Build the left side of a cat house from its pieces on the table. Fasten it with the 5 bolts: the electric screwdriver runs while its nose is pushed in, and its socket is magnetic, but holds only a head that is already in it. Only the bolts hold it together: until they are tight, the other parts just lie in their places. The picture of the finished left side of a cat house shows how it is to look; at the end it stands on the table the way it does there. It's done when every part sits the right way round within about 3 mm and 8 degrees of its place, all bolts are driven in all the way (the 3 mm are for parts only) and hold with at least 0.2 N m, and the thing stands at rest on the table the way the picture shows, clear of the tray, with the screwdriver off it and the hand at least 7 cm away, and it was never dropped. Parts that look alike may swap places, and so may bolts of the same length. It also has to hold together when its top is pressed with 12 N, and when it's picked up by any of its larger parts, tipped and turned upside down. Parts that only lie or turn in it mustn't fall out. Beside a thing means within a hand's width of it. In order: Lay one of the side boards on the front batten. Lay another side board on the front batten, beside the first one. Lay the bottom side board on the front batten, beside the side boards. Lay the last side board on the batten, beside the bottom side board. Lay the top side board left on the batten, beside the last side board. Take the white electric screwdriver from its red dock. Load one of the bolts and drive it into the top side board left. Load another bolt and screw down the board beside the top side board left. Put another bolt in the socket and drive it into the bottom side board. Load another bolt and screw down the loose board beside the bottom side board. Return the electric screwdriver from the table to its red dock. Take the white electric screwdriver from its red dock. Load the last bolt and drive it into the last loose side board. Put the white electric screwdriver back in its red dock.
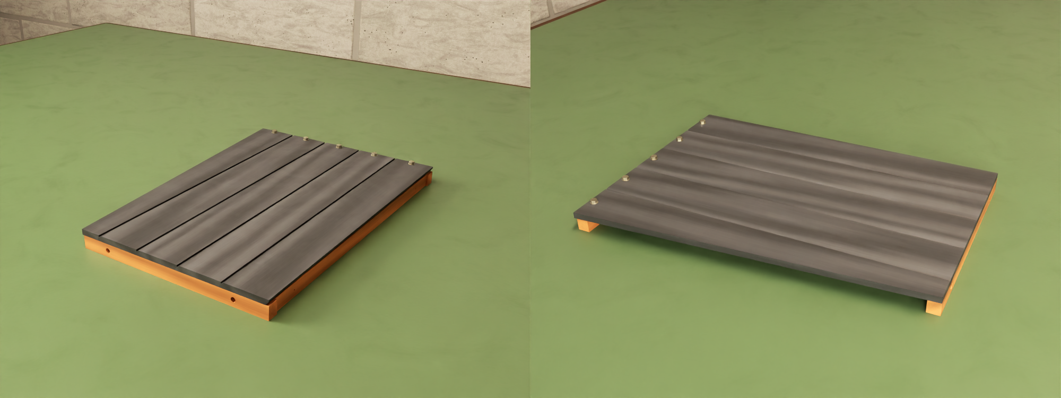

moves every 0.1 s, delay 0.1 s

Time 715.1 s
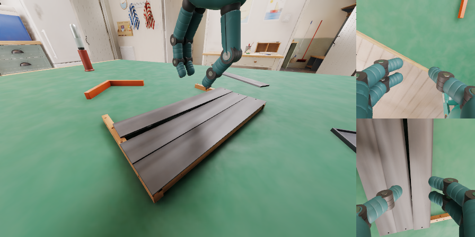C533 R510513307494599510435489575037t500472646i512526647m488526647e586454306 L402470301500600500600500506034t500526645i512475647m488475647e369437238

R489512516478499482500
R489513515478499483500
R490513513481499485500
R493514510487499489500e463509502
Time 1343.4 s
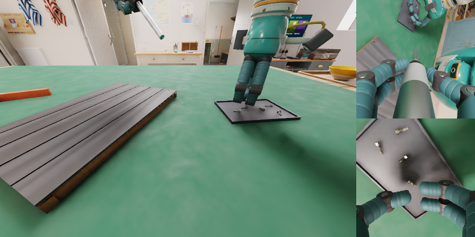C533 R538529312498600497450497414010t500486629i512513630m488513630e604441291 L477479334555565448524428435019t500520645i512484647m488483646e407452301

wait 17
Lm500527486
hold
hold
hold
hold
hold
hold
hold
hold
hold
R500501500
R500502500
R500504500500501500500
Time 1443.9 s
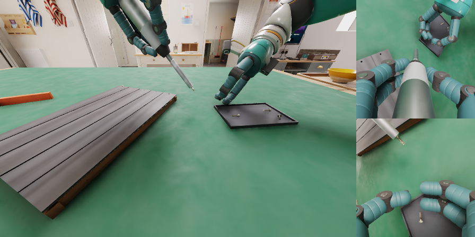C532 R527529316440573466523556580010t500486629i512513631m488513630e614460289 L487500324556583499554463425019t500520645i512484647m488484646e391470291

R512494499523475501500 L466487532505514524500
R512495500522474501500 L467487532505514524500
R512495501521474501500 L467489532505514524500
R512496500520473500500e503491496 L467492531505513524500
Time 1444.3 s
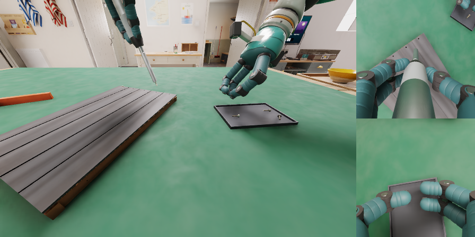C532 R532527316451583472488525596010t500486629i512513631m488513630e616457287 L472495338524597497546486412019t500520645i512484647m488484646e400459298

R511496500520472499500 L472498526504511520500
R512496500519472499500 L478505520504508516500
R512497500517472499500 L487512512502505510500
R511496500516471498500 L495511505
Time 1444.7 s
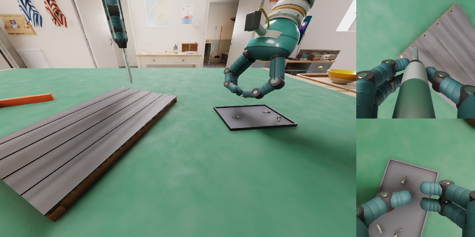C532 R538526316463590479448499586010t500486629i512513631m488513630e617455285 L462498347500600500535500406019t500520645i512484647m488484646e406456300

R510497500515470497500 L499508500
R511497500515469496500e500492499 L500502499501500500500
R512497500514469496500 L500499500
R512497500512469496500
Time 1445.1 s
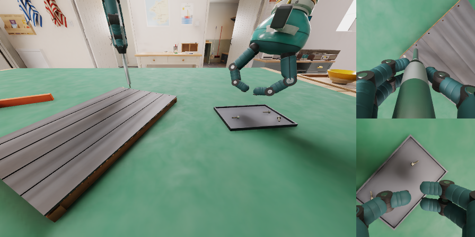C532 R543525317476596486415487552010t500486629i512513631m488513630e617453284 L462500347500600501535501406019t500520645i512484647m488484646e405457300

R511499500511469495500
R510499500510469494500
R511499500509468493500
R511500500508468493500e498494501
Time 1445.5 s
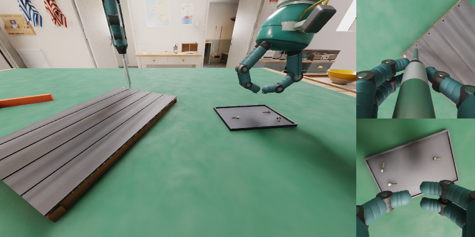C532 R548525317490599493401490505010t500486629i512513631m488513630e617452284 L462500347500600501535501406019t500520645i512484647m488484646e405457300

R511501499507468493500
R511503499506469493500
R510512498505474493500
R507520499504481495500
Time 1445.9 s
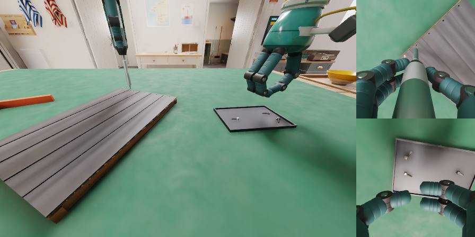C533 R553529315502600501408502461010t500486629i512513631m488513630e617453283 L462503345500600501535501406019t500520645i512484647m488484646e405459298

R504521499502489497500
R502517499
R500509499
R500503500
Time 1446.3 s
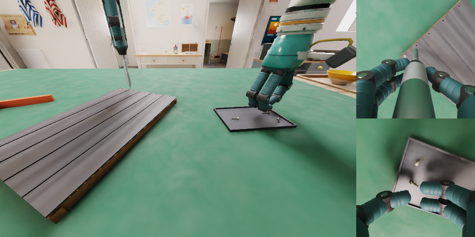C532 R554535316505600503412506452010t500486629i512513631m488513630e617455285 L462501347500600501535501406019t500520645i512484647m488484646e405457300

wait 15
Lm500522490
hold
hold
hold
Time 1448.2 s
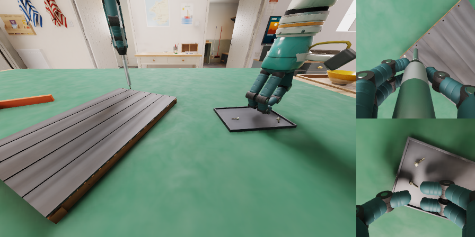C532 R554535316505600503412505452010t500486629i512513631m488513630e617455285 L462501347500600501535501406019t500520645i512484647m488484646e405457300

hold
hold
hold
hold
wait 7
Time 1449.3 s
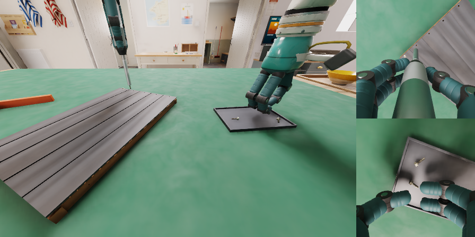C532 R554535316505600503412505452010t500486629i512513631m488513630e617455285 L462501347500600501535501406019t500520645i512484647m488484646e405457300

hold
hold
hold
hold
hold
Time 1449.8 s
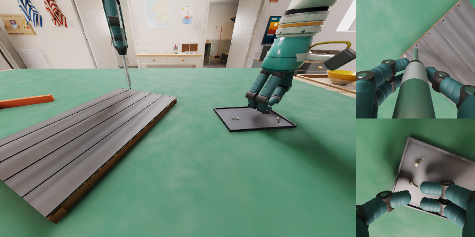C532 R554535316505600503412505452010t500486629i512513631m488513630e617455285 L462501347500600501535501406019t500520645i512484647m488484646e405457300

hold
L502500500
L505501501
L506502501
L504502501
